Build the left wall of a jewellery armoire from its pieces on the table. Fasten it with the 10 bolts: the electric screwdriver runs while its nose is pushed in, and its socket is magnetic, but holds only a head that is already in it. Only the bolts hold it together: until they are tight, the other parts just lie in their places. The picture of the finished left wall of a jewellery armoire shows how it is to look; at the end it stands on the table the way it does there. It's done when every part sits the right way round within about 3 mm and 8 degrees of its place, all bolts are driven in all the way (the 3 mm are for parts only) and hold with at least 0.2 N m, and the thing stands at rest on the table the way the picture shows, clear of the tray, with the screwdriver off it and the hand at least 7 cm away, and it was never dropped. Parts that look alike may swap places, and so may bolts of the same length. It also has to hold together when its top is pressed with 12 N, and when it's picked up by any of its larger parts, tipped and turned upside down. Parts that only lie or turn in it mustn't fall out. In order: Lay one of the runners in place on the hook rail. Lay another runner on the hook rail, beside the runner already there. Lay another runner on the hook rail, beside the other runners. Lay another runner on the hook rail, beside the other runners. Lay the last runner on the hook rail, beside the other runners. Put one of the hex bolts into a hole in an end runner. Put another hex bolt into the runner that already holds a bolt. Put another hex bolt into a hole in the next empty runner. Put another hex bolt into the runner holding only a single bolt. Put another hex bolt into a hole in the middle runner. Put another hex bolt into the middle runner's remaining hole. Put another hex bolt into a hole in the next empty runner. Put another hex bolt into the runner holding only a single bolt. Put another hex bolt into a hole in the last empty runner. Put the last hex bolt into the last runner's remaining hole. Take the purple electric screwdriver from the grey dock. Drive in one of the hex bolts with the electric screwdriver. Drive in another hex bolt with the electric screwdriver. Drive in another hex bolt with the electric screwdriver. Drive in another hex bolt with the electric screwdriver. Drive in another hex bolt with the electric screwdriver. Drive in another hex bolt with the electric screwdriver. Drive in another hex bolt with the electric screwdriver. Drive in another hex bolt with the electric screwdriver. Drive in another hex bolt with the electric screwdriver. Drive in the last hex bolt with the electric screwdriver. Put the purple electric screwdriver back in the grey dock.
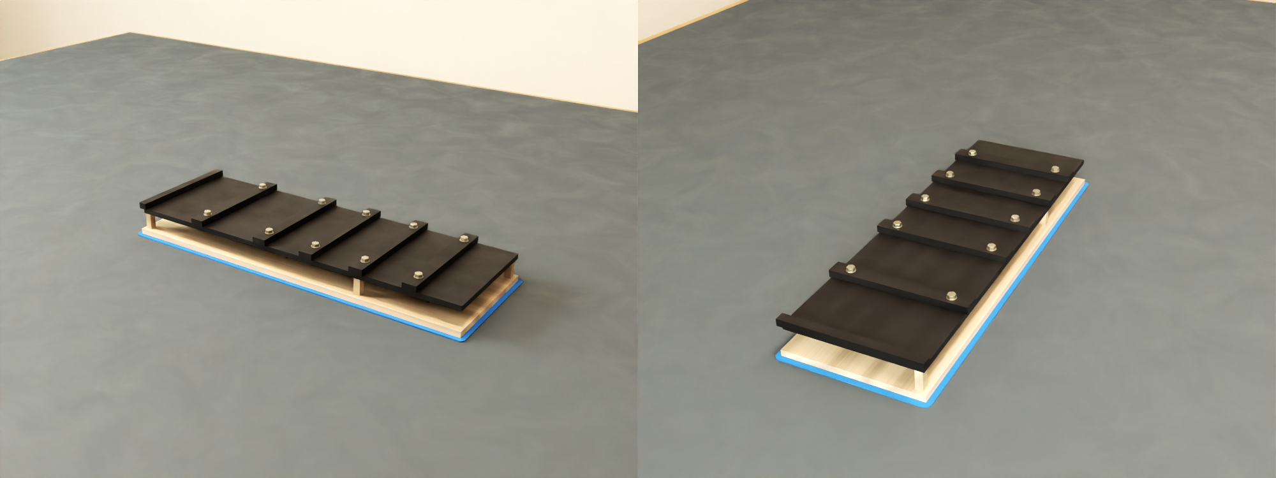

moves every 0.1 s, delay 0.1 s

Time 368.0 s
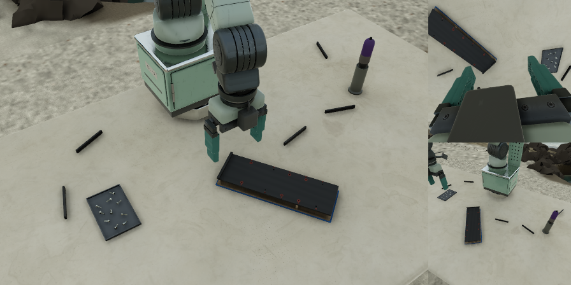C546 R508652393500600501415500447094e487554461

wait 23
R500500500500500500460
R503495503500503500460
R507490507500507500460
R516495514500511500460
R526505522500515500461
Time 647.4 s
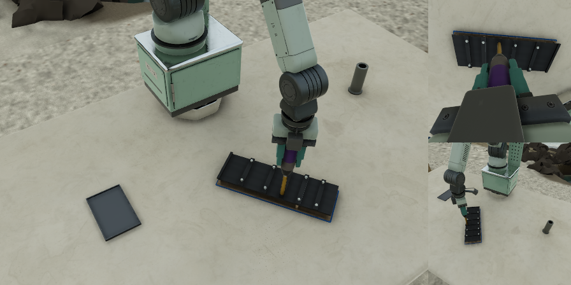C546 R541685412499600500401499513033e513566458

hold
R499504500
hold
hold
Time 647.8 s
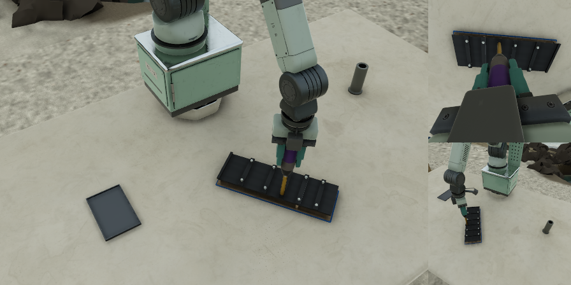C546 R541686412499600501401499513033e513566458

R500504501
hold
hold
hold
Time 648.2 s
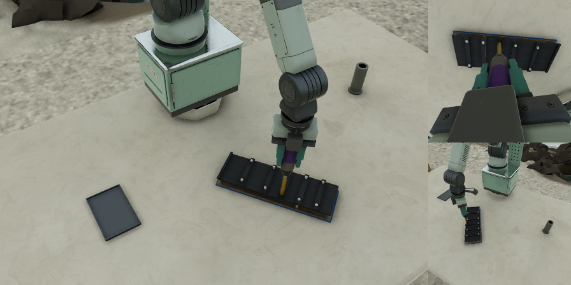C546 R541686412499600501401499513033e513566458

hold
hold
hold
hold
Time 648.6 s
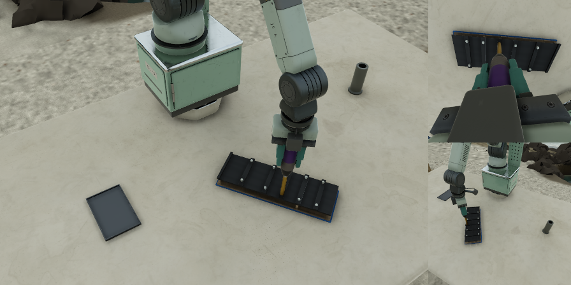C546 R541686412499600501401499513033e513566458

hold
hold
hold
hold
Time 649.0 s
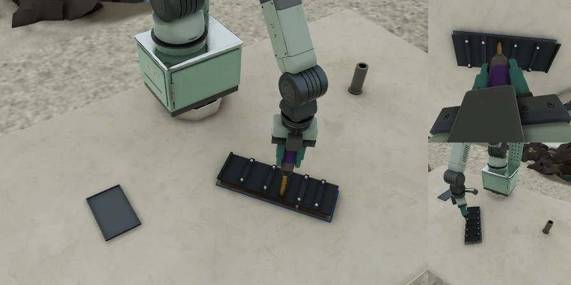C546 R541686412499600501401499513033e513566458

hold
R499503501500497500500
R499498501500496500500
R500486501500496500500
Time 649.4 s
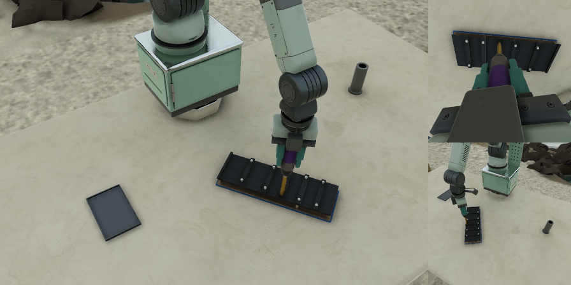C546 R541686412499600500401499512033e513566458

R497480502
R491481504
R484490506500502500500
R481498509500503500500
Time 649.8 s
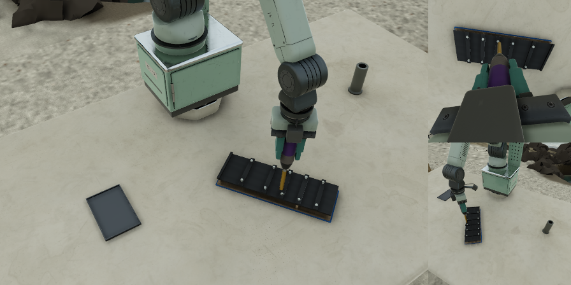C546 R539680412500600500400500508033e510562461

R481503509500503500500
R484507507500503500500
R489508505
R495507502
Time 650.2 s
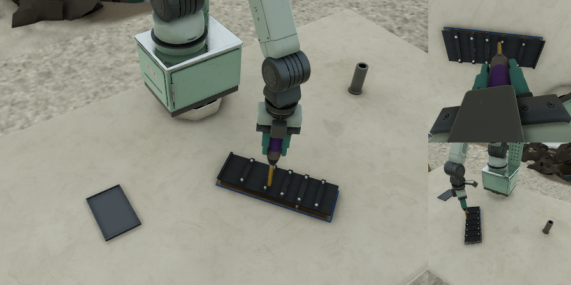C546 R532681416500600500401500512033e506560462

R499505500
R500503500
R501502500
R501502500
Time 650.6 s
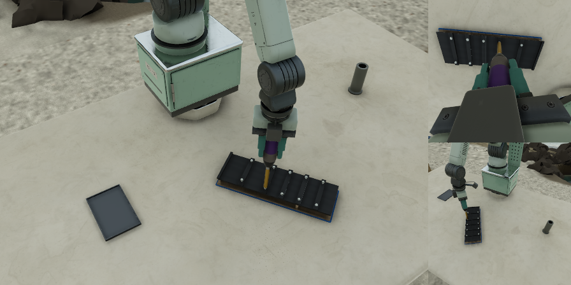C546 R531683416500600500401500513033e507561461

R500503500
R500504500
R500505500
R500506500
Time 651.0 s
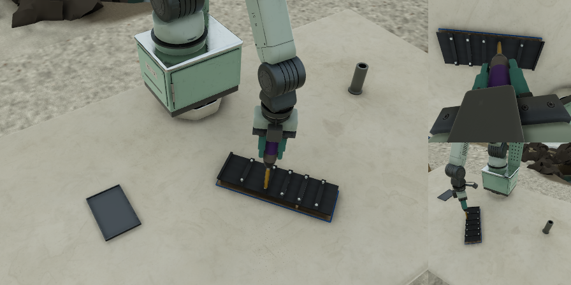C546 R531684416500600500401499513033e507561461

R500506500
R500505500
R500504501
hold
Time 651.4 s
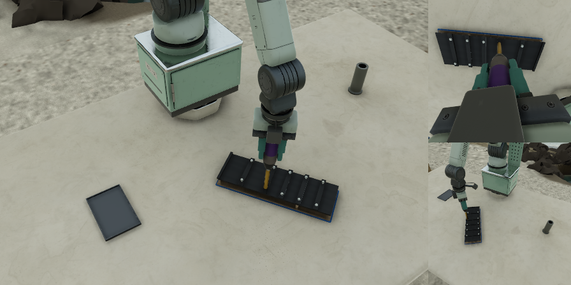C546 R531685416499600501401499513033e507562460

hold
hold
hold
hold
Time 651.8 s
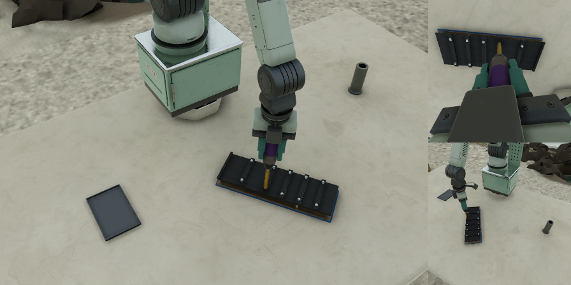C546 R531685416499600500401499513033e507562460

hold
hold
R500504500
hold
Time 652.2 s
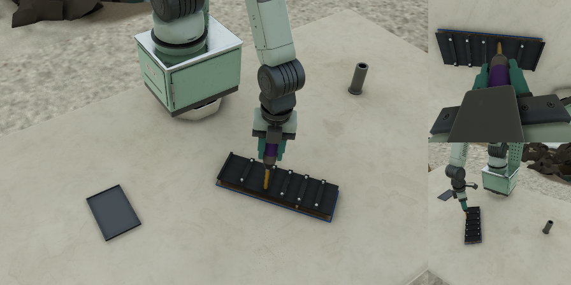C546 R531685416499600500401499513033e507562460

R500504500
hold
R499504500
hold
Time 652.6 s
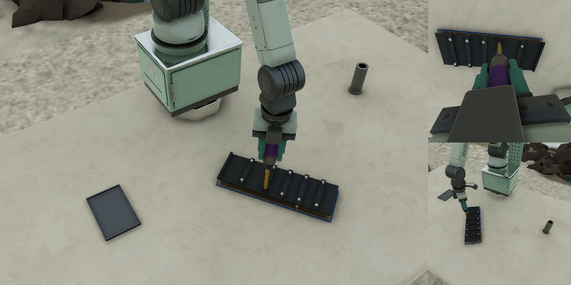C546 R531685416499600501401499513033e507562460

R500504500
R500505500
hold
hold
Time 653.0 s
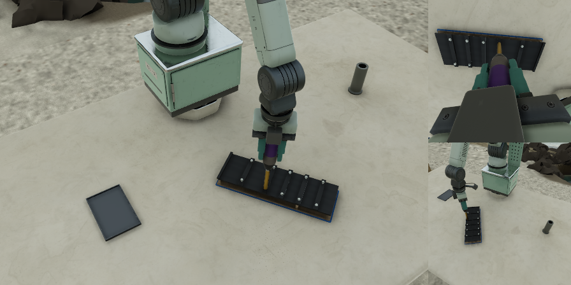C546 R531685416499600501401499513033e507562460

R500504501
hold
hold
hold
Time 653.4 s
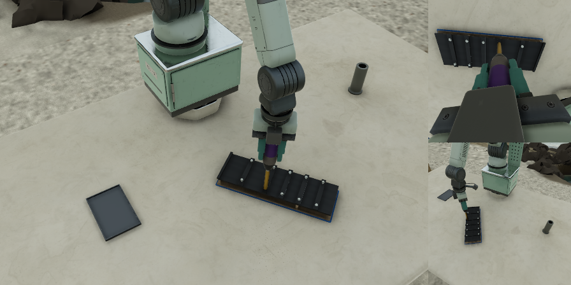C546 R531685416499600500401499513033e508562460

R500505501
hold
hold
hold
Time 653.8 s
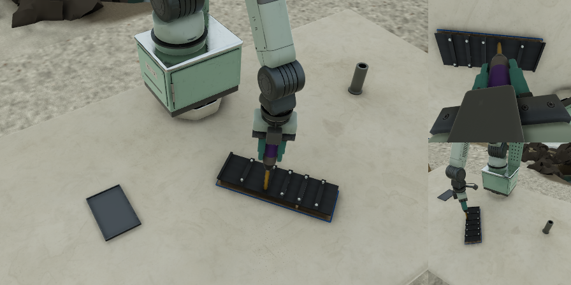C546 R531686416499600500401499513033e508562460

hold
hold
hold
hold
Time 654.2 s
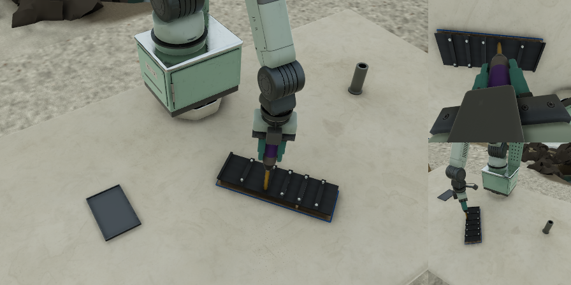C546 R531686416499600500401499513033e508562460

hold
hold
hold
hold
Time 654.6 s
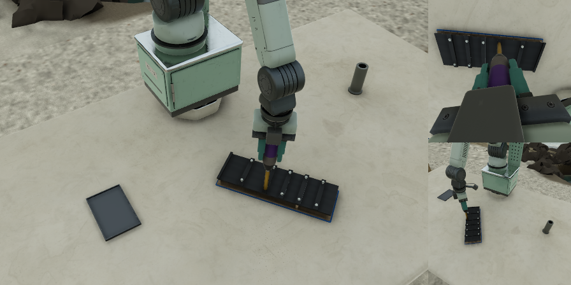C546 R531686416499600500401499513033e508562460

hold
hold
hold
hold
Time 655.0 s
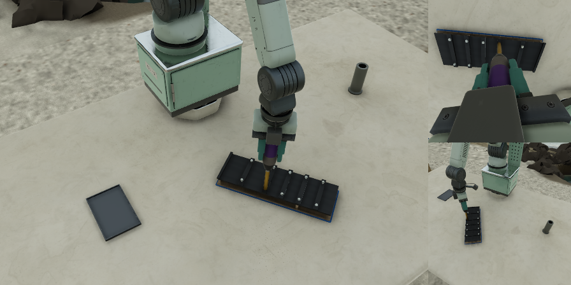C546 R531686416499600500401499512033e508562460

hold
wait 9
R500503501
R500502501500497500500
R500497500500496500500
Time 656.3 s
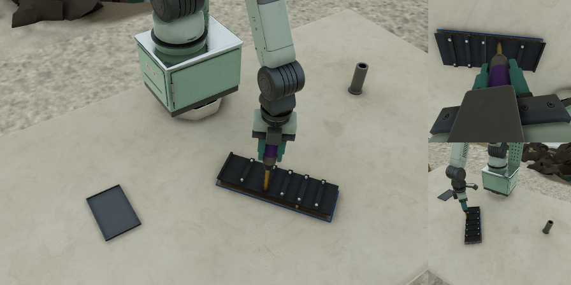C546 R531686416499600500401499513033e508562460

R500487501501496500500
R495481503
R485483508500500500500
R476491512500502500500
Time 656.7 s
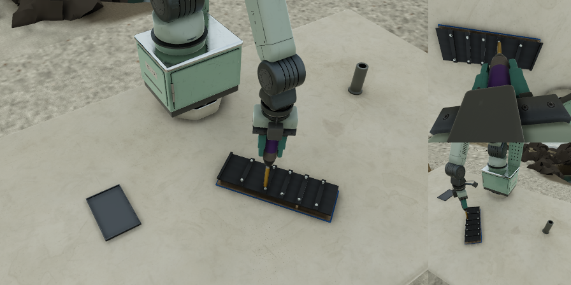C546 R530681417499600501400499508033e505559462

R470497513500503500500
R472501511500503500500
R478505509500503500500
R486507505
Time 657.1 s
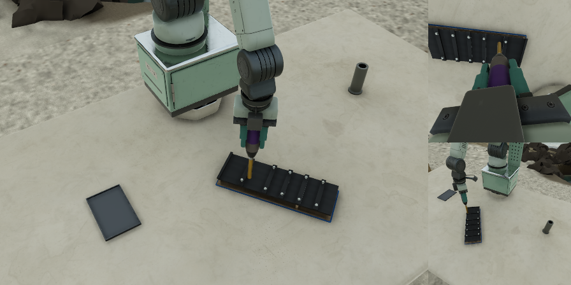C546 R519680422500600500401500511033e499555465

R493507502
R498506500
R500504499
R500502499
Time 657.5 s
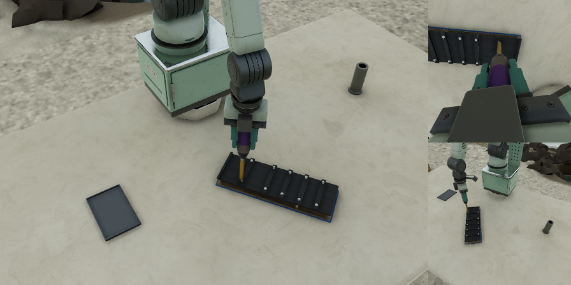C546 R515683423500600501401500513033e498555464

R500501499
R500503499
R500504499
R500505499
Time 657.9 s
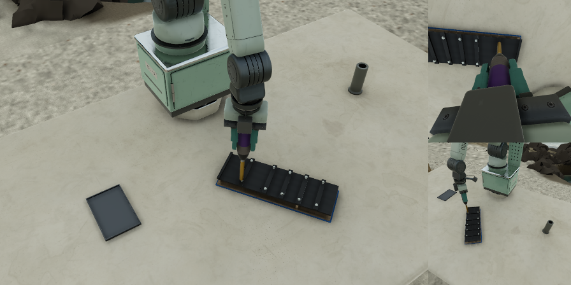C546 R515683423500600501401500513033e499556463

R500506500
R500506501
hold
R499505503
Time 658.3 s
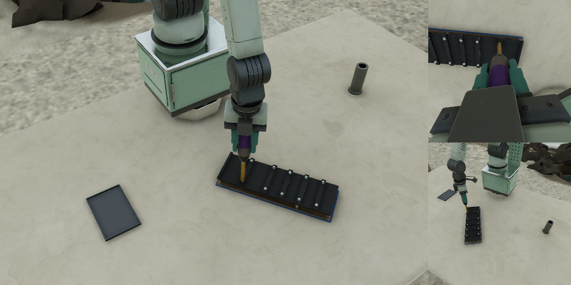C546 R515684422501600499401501513033e498556462

hold
R498505503
hold
hold
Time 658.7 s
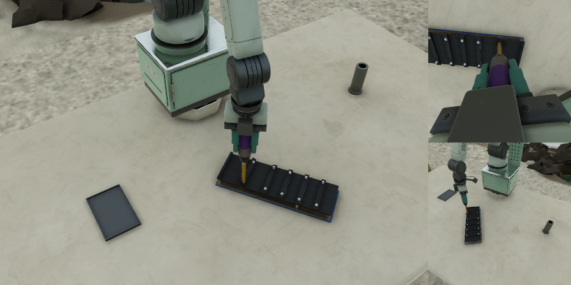C546 R516685422502600499401502513033e498556462

hold
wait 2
R498502503
R498500503
R498499503
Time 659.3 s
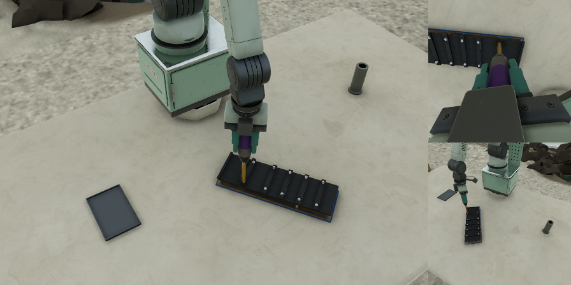C546 R516684422502600499401502513033e498556462

R498499503
R498498503
R499498502
hold
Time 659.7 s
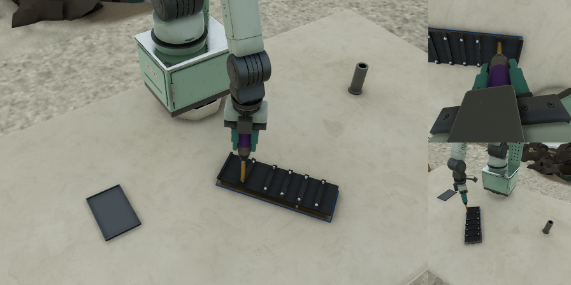C546 R515683423500600500401500513033e499556463

hold
hold
hold
hold
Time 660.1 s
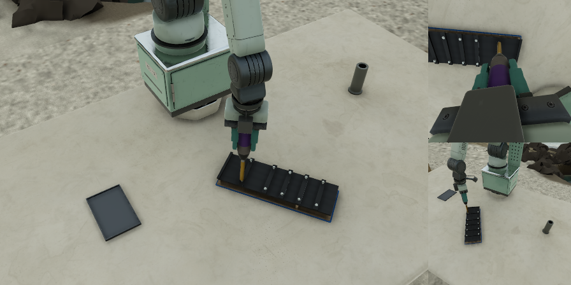C546 R515683423500600501401499513033e499556463

R500498500
R500496500
R500494500
R500493499
